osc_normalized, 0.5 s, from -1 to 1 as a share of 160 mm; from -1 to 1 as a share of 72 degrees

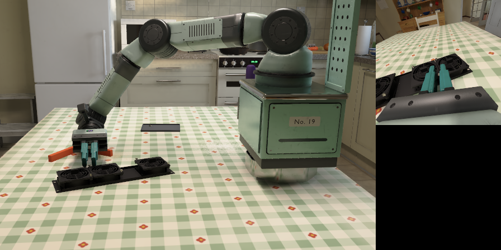R 524 7 44, -9 96 -27, 100 10 0, 13. Camera 362 1009 400, -10 -96 -25, -100 10 1

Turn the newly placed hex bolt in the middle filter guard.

[-0.003, 0.001, 0.006, 0.000, 0.000, 0.000, 0.77]
